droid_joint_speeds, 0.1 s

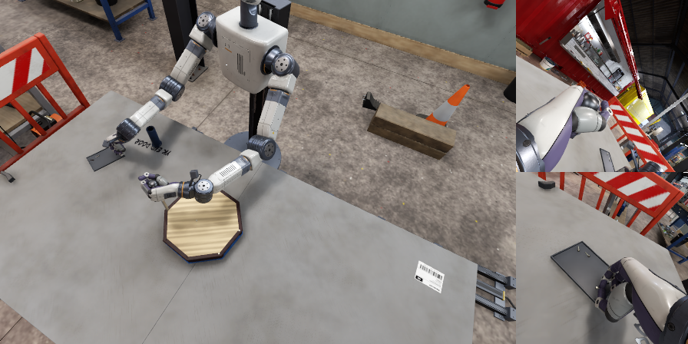R joints 50 3 -27 53 -16 -94 101, 718 -231 10, 21 3 -98, 15 -99 0, 0, tips 18 39 106, 20 52 108, 7 45 62, -11 43 56, -22 42 51. L joints 47 18 -18 55 117 -44 0, 757 124 234, 8 -100 6, -99 -9 -14, 0, tips 36 -63 102, 20 -35 71, 5 -34 71, -9 -29 67, -21 -28 66. Torso joints 632. Base. Camera 889 725 1048, -44 -32 -84, -65 76 5

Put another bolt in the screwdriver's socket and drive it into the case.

[0.01, 0.00, 0.00, -0.01, 0.00, 0.01, 0.00, 1.00, 0.000, 0.000, 0.000, 0.000, 0.000, 0.000, 0.000, 0.000, 0.000, 0.000, 0.000, 0.000, 0.000, 0.000, 0.000, -0.01, -0.02, 0.01, -0.02, 0.00, 0.00, -0.03, 1.00, 0.000, 0.000, 0.000, 0.000, 0.000, 0.000, 0.000, 0.000, 0.000, 0.000, 0.000, 0.000, 0.000, 0.000, 0.000, 0.000, 0.000, 0.000, 0.00]
